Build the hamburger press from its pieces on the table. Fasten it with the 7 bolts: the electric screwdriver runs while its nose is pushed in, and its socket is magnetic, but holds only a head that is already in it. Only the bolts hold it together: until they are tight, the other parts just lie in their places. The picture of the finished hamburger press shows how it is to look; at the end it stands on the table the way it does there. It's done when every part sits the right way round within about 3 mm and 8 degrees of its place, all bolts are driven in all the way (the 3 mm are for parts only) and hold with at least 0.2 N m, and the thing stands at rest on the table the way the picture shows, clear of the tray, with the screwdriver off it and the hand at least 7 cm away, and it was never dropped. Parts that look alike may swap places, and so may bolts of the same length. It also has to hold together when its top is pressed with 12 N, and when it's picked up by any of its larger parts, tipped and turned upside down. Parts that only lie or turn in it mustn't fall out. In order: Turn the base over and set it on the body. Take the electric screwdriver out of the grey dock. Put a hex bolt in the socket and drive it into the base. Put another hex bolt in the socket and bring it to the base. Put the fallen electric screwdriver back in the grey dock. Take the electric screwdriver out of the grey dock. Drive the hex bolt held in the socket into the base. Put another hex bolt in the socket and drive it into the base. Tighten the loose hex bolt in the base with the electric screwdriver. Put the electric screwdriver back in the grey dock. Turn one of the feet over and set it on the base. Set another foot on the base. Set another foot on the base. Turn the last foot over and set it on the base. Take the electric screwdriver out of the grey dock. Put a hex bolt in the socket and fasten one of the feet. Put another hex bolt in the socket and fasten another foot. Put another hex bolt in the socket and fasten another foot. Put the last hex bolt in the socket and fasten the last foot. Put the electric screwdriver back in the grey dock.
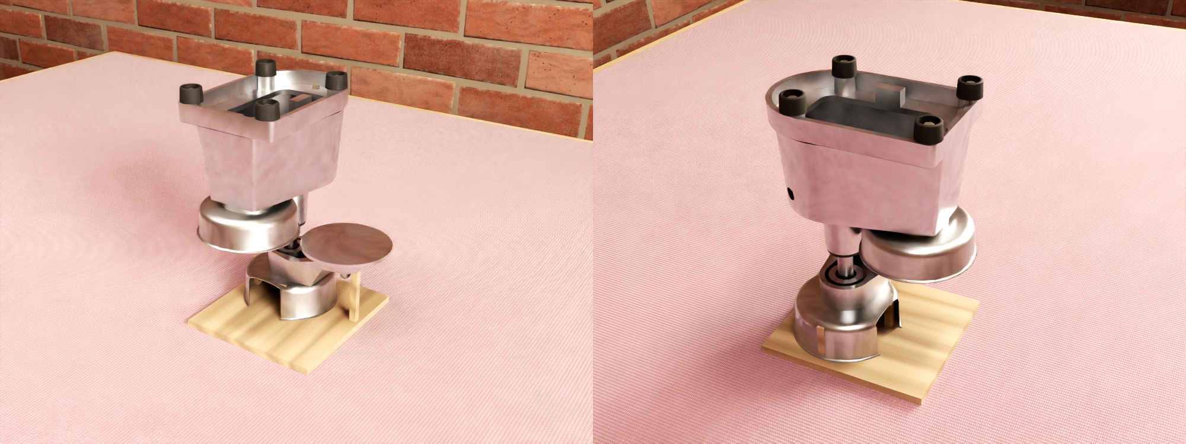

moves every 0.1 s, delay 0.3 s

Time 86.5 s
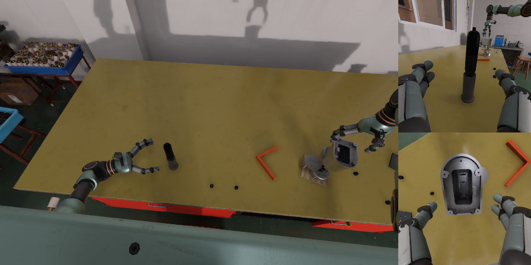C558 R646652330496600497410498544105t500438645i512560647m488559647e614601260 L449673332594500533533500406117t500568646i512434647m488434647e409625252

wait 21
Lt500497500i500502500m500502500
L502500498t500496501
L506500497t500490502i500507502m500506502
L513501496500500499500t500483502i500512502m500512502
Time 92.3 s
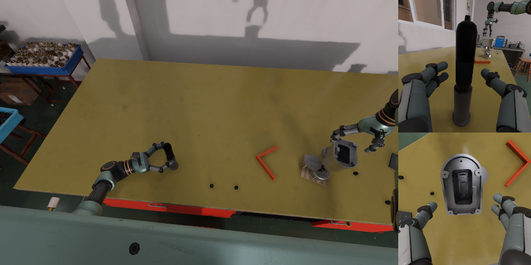C558 R646652330496600496410498544105t500438645i512560647m488559647e614601260 L465674332594500533533500406062t500540646i512461647m488461647e417629249

Lt500495500i500505500m500505500
Lt500495500i500505500m500505500
Lt500494500i500505500m500506500
Lt500494500i500506500m500506500
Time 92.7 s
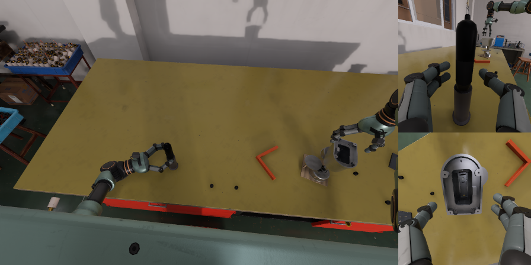C558 R646652330496600496410498544105t500438645i512560647m488559647e614601260 L465674332594500533533500406051t500535646i512466647m488466647e417629249

Lt500494500i500506500m500506500
Lt500494500i500506500m500506500
Lt500494500i500506500m500506500
Lt500494500i500506500m500506500
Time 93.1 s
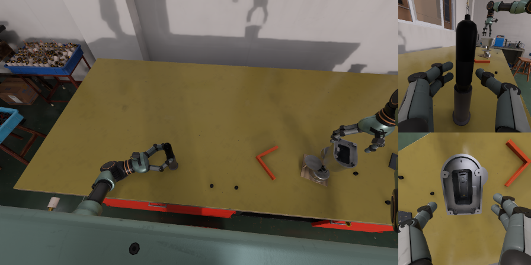C558 R646652330496600496410498544105t500438645i512560647m488559647e614601260 L465674332594500533533500406038t500528646i512473647m488473647e417629249

Lt500494500i500506500m500503500
Lt500494498i500504498m500505498
Lt500485494i500511496m500512496
Lt500477489i500518493m500519493
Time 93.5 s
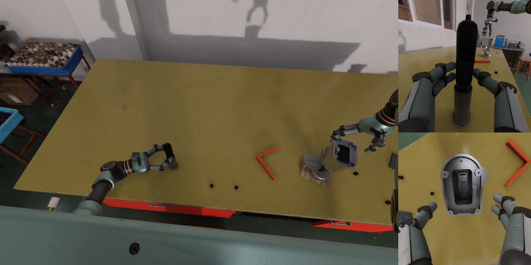C558 R646652330496600496410498544105t500438645i512560647m488559647e614601260 L465674332594500533533500406029t500523646i512477647m488477648e417629249

Lt500475489i500520493m500520493
Lm500521493
Lm500521492
hold
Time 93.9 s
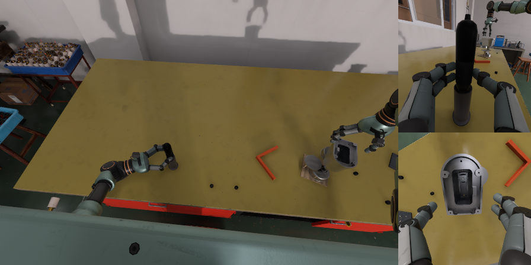C558 R646652330496600496410498544105t500438645i512560647m488559647e614601260 L465674332594500533533500406026t500521645i512478647m488478647e417629249

Lt500476489
Li500520493
hold
L499498499
L499495499
L499491499
L499485499
L500478499
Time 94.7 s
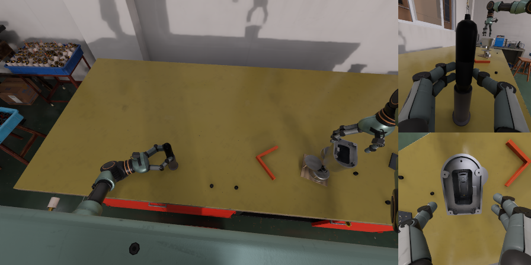C558 R646652330496600496410498544105t500438645i512560647m488559647e614601260 L465674332594500533533500406026t500521645i512478647m488478647e417629249

L500471499
L500464499
L500458499
L500456499
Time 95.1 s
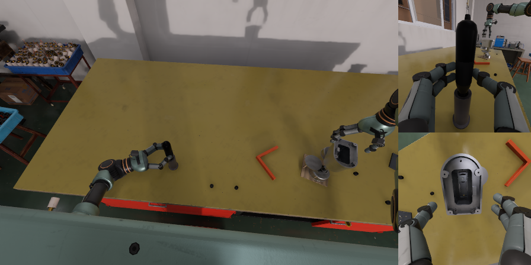C558 R646652330496600496410498544105t500438645i512560647m488559647e614601260 L465668332594500533533500406026t500521645i512478647m488478647e414628244

L499460499
L498467498
L499476498501500499500
L499485498
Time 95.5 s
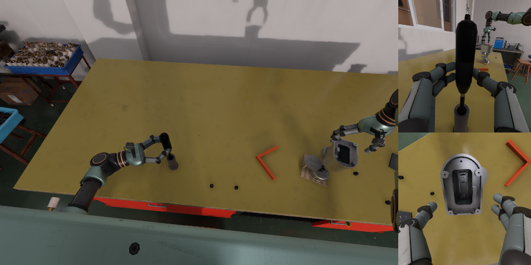C558 R646652330496600496410498544105t500438645i512560647m488559647e614601260 L465651332594501533533500406026t500521645i512478647m488478647e407625238

hold
hold
L500499499
hold
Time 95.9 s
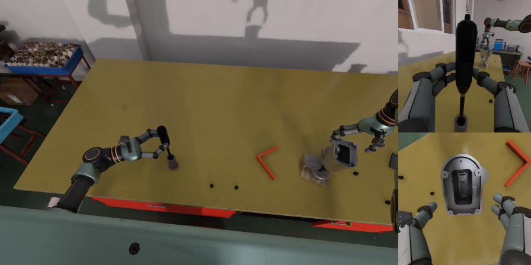C558 R646652330496600496410498544105t500438645i512560647m488559647e614601260 L465643332594500533533500406026t500521645i512478647m488478647e403623237

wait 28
Lt500477490
hold
hold
hold
hold
hold
R500498499
R500495499
R500491499
R499486499
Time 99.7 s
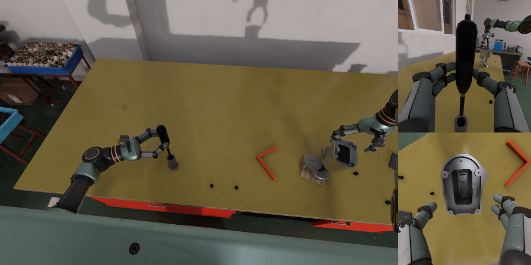C558 R646652330496600496410498544105t500438645i512560647m488559647e614601260 L465643332594500533533500406026t500521645i512478647m488478647e404623237

R499484499
R500485499
R500488499
R500493499
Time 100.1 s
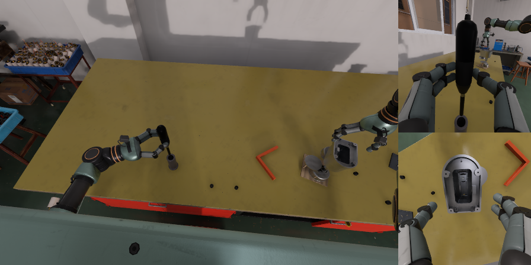C558 R646648330496600497410498544105t500438645i512560647m488559647e615600260 L465643332594500533533500406026t500521645i512478647m488478647e404623237

hold
R499499498
hold
hold
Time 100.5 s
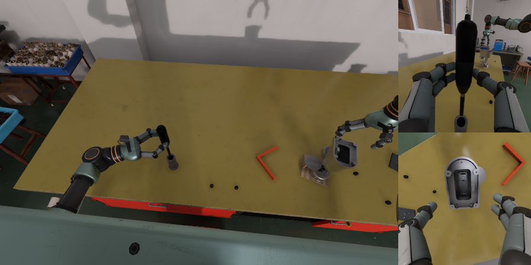C558 R646645330496600497410498544105t500438645i512560647m488559647e616599260 L465643332594500533533500406026t500521645i512478647m488478647e404623237

B500498500
B500494500
B500486500
B500478500
B500470500
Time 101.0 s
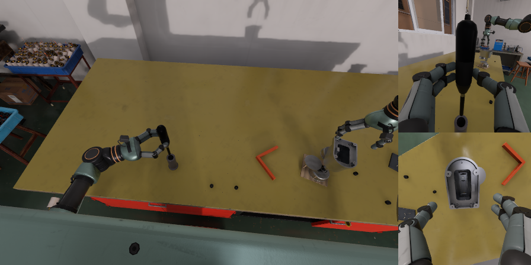C558 R646644330497600496410499544105t500438645i512560647m488559647e616599260 L465643332594499533533500406026t500521645i512478647m488478647e404623237

B500463500
Li500521492 B500457499
B500450499
B500445500
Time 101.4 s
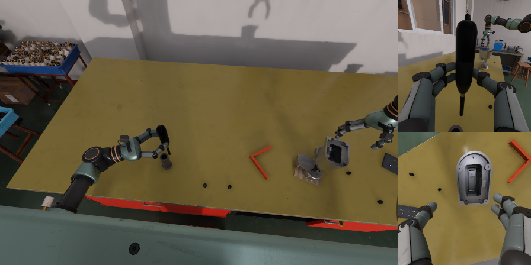C558 R646644330497600496410499544105t500438645i512560647m488559647e616599260 L465643332594500533533500406026t500521645i512478647m488478647e404623237

B500439500
B500435499
B500431499
B500429499
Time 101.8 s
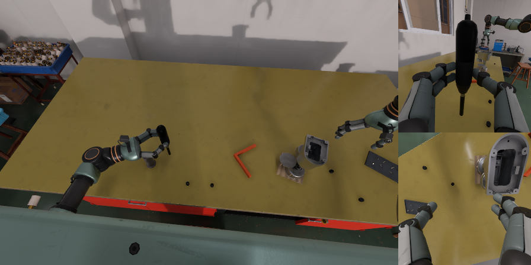C558 R646644330497600496410499544105t500438645i512560647m488559647e616599260 L465643332594499533533500406026t500521645i512478646m488478647e405623237

B500425500
B500424500
B500425499
B500424499
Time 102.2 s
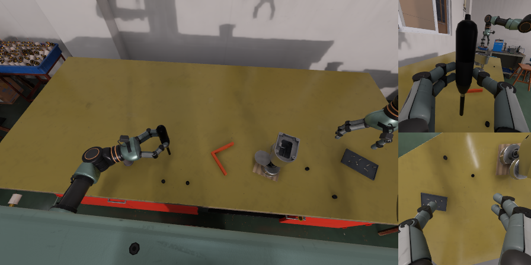C558 R646644330497600496410498544105t500438645i512560647m488559647e616599260 L465643332594500533533500406026t500521645i512478646m488478647e404623237

B500424499
B500428500
B500429499
B500434499
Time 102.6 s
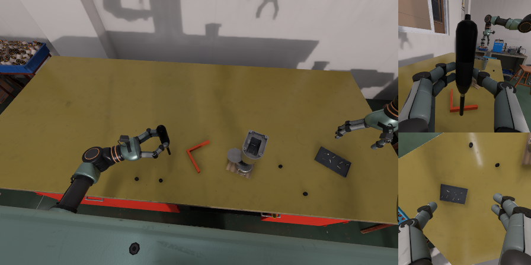C558 R646645330496600496410498544105t500438645i512560647m488559647e615599260 L465643332594500533533500406026t500521645i512478646m488478647e403623237

B500437499
B500443500
B500449500
B500453500
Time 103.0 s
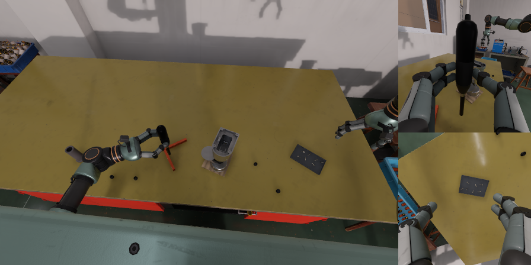C558 R646645330496600496410498544105t500438645i512560647m488559647e615599260 L465643332594500533533500406026t500521645i512478646m488478647e403623237

B500460500
B500466500
B500474499
B500482499
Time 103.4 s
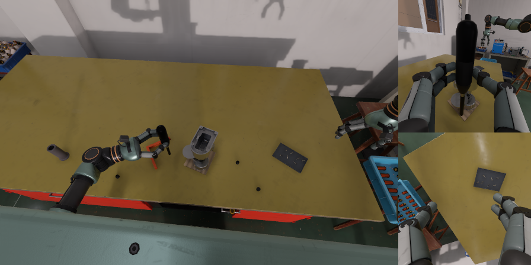C558 R646645330496600497410498544105t500438645i512560647m488559647e615599260 L465643332594500533533500406026t500521645i512478646m488478647e403623237

B500490500
hold
hold
hold
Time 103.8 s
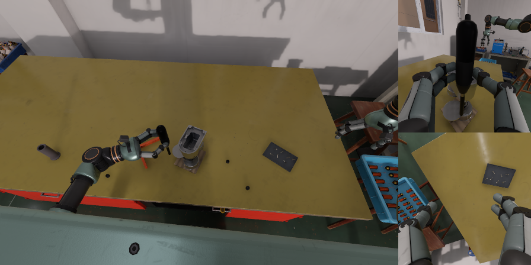C558 R645645330496600497410498544105t500438645i512560647m488559647e614599260 L464643332594500533533500406026t500521645i512478646m488478647e402623237

hold
hold
hold
hold
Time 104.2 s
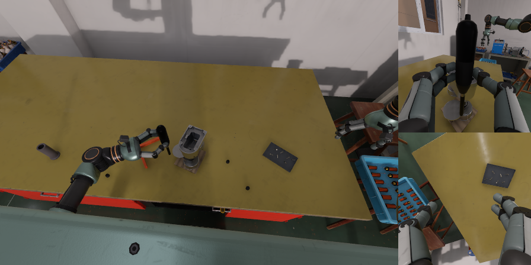C558 R646645330496600496410498544105t500438645i512560647m488559647e616599260 L465643332594500533533500406026t500521645i512478646m488478647e404623237

hold
hold
hold
hold
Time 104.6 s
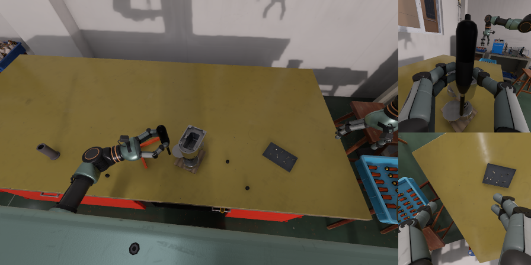C558 R646645330496600496410498544105t500438645i512560647m488559647e615599260 L465643332594500533533500406026t500521645i512478646m488478647e404623237

Rm500501500
Rt500496501i500504501m500505501
Rt500491501i500509501m500510501
Rt500491501i500510500m500512500
Rt500491499i500509499m500509499
Rt500494499
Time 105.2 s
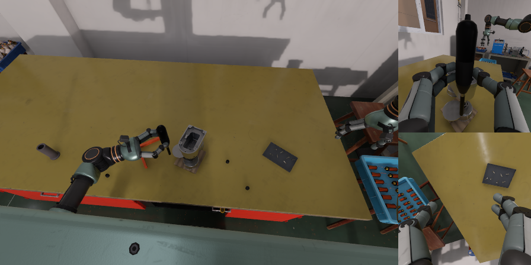C558 R646645330496600496410498544110t500436646i512563647m488563647e616599260 L465643332594500533533500406026t500521645i512478646m488478647e404623237

hold
Rm500501500
hold
hold
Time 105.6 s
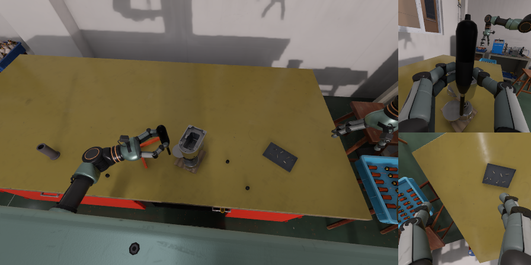C558 R646645330496600496410498544126t500426645i512573647m488573646e616599260 L465643332594500533533500406026t500521645i512478646m488478647e404623237

hold
Rt500503500i500499500m500499500 L499498499
R499499499t500507503i500495502m500495502 L499494499
R498500499500501500500t500513504i500490503m500490503 L500490499
R497501499500503500500t500521505i500483504m500483504 L500484498
R497502500500503500500t500519503i500485503m500485503 L500479498
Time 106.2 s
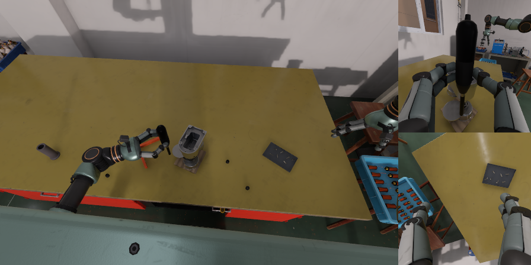C558 R646645330496600496410498544126t500427646i512572647m488573647e616599260 L465642332594500533533500406026t500521645i512478646m488478647e403623237

R496503500500504500500t500519502i500485503m500485503 L500473499
R495503500500504500500t500509500i500492501m500492501 L500471499
R495504500501505499500t500510499i500491500m500491500 L501470497
R496504500501504499500t500504498i500496498m500495498 L503473495500501499500
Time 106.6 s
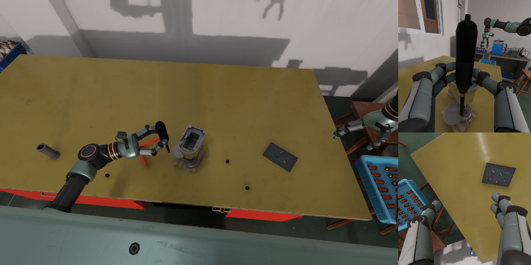C558 R645646331496600496412498547090t500449651i512555651m488556651e615599261 L465634332594500533533500406026t500521645i512478646m488478647e399621236

R495504499500504500500t500509497i500492498m500491498 L509477491500504500500
R493506500500506500500t500506496i500494497m500494497 L516481486500506500500
R490511501500510500500t500513495i500488497m500488497 L525488480500509500500
R487517502500515499500t500510496i500489497m500489497 L532493475500511499500
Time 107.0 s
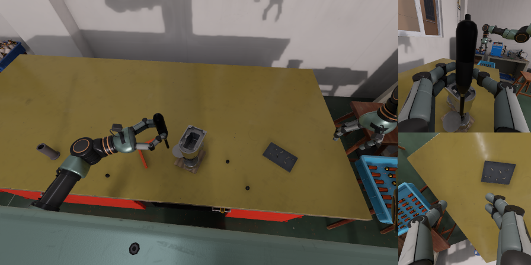C558 R643648331496600497415499553071t500458649i512546650m488546650e614601260 L467624330595500531531500405026t500521645i512478646m488478647e394617236

R481524503501522499500t500517495i500483496m500483496 L537496472501512500500
R476530505501528499500t500514495i500486496m500486496 L538498470501513500500
R471535507501532499500t500510496 L539499468500514500500
R469538508501534499500t500504497i500496497m500496498 L538500469500513500500
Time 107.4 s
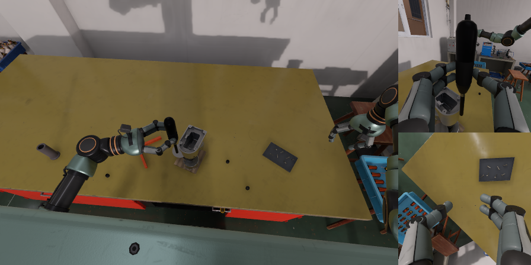C558 R638655332497600498428499570043t500472644i512533647m488533646e610605260 L480621321599500517517500401026t500521645i512478646m488478647e404623234

R466540507501536499500t500501497i500498497m500499497 L536502473500512501500
R468538507500535498500 L531504478500511501500
R470535506500531498500t500499498i500500498m500500498 L523509483500509500500
R475528506501526499500m500500499 L514514488500506500500
